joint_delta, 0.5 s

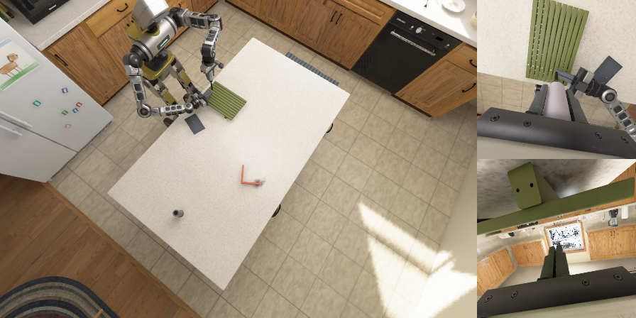R joints 35 40 -62 95 143 -29 84, 449 -3 97, 24 97 -9, -97 24 0, 2. L joints 101 11 -82 77 99 -102 64, 461 4 273, -1 0 -100, -7 -100 0, 34. Torso joints 364. Base. Camera 1066 -690 1364, -13 27 -95, 85 53 4

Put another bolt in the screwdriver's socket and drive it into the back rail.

R501500498500499502500498 L493507499519498505510490 B500500500
